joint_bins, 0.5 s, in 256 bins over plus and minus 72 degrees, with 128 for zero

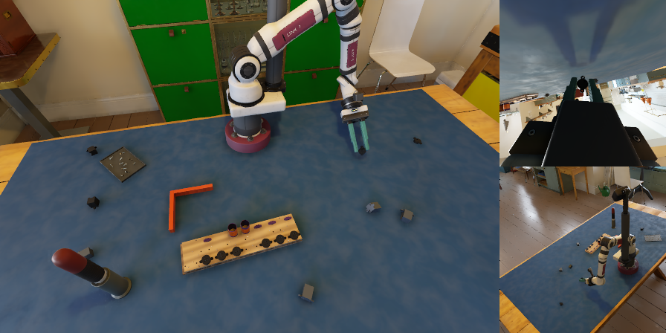R joints -94 55 110 -94 70 -16, 176 359 41, 83 -2 -55, 22 93 29, 22. Camera 654 -95 614, -63 9 -77, 18 98 -3

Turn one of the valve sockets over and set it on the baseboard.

126 136 128 117 139 105 68
